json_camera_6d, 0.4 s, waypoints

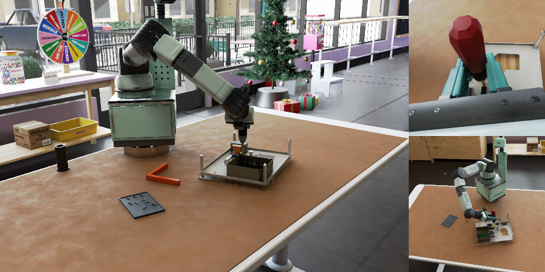R 138 -43 1476, 19 27 94, 98 5 -21, 31. Camera 572, -2 -95 -30
{"arm": {"position": [0.138, -0.043, 1.476], "rotation": [0.100, -0.961, 0.259, 0.977, 0.046, -0.207], "gripper": 0.031}}

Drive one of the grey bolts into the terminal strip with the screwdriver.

{"arm": {"position": [0.138, -0.041, 1.477], "rotation": [0.096, -0.959, 0.268, 0.977, 0.040, -0.209], "gripper": 0.000}}
